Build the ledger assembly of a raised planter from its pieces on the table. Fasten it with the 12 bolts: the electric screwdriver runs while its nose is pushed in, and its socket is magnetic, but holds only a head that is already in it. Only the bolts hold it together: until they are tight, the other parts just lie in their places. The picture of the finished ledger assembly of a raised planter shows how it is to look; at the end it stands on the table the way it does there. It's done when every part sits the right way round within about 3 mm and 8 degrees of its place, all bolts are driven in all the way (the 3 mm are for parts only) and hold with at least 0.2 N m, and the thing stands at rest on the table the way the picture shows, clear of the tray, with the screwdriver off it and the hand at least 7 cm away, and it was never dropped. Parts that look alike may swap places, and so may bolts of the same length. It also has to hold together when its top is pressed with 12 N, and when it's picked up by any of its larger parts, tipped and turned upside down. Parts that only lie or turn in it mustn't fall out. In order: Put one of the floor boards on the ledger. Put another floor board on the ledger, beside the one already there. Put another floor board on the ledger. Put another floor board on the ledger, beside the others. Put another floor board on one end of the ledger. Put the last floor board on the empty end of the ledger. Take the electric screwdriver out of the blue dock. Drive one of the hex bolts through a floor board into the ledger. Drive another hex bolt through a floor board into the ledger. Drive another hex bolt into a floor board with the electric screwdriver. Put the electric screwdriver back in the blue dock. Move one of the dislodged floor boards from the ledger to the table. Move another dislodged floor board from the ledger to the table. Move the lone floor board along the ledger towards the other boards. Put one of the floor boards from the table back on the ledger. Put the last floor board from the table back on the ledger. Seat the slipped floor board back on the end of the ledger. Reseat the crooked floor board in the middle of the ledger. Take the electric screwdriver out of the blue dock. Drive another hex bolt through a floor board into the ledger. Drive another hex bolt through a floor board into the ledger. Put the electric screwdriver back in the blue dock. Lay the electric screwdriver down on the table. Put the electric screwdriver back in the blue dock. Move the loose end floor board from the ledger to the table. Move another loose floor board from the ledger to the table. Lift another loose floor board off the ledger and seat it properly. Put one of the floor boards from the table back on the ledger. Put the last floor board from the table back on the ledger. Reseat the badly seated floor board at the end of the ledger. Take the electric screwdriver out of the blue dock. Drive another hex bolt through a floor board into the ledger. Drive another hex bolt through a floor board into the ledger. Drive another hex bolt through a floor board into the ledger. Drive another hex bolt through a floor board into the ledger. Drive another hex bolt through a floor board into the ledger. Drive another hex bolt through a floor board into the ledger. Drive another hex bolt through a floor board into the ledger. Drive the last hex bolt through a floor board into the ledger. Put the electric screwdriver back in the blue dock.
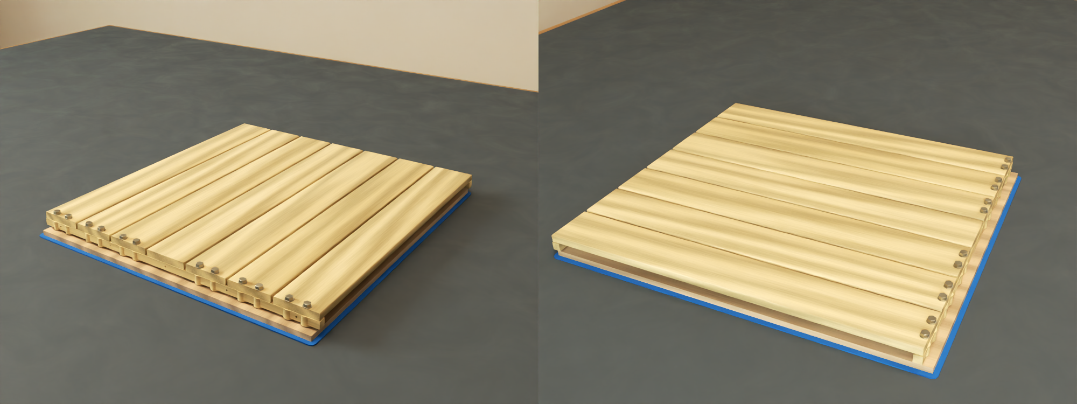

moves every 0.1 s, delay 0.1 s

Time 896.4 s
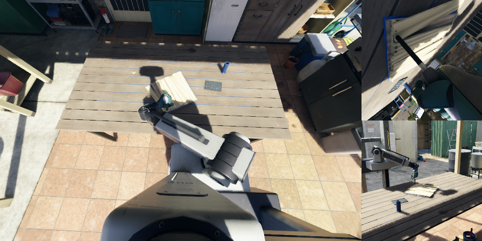C569 R487685358598511514483533593000t536565602i519532574m505529574r492526569l480527569e462656314

hold
hold
hold
hold
Rr500503482
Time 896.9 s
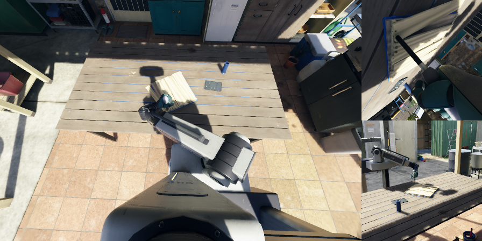C569 R487685358598511514483533593000t536565602i519532574m505529574r492526569l480527569e462656314

hold
hold
hold
hold
R500499501
